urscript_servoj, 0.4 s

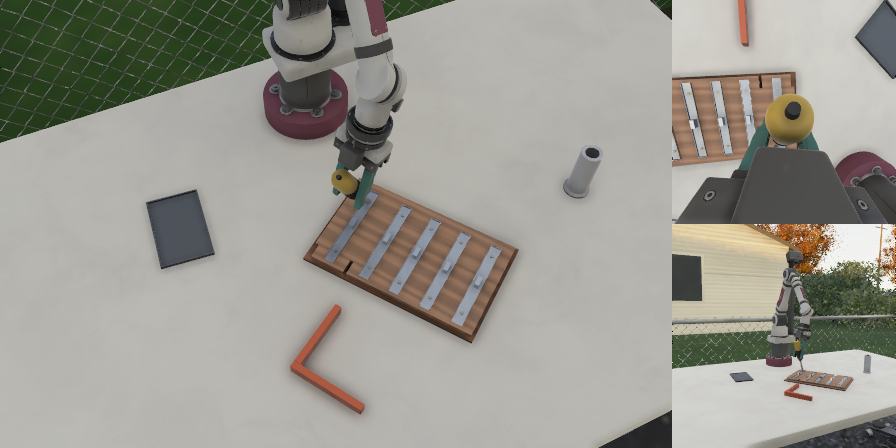R joints 2 18 124 -29 45 63, 316 -55 124, 0 -19 -98, -89 -45 9, 33. Camera 942 -367 1071, -51 23 -83, 42 91 0
servoj([0.0326, 0.3142, 2.1687, -0.5015, 0.7851, 1.0962])
rq_move(151)

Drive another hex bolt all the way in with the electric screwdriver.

servoj([-0.0376, 0.2716, 2.2287, -0.6068, 0.7555, 1.2720])
rq_move(255)
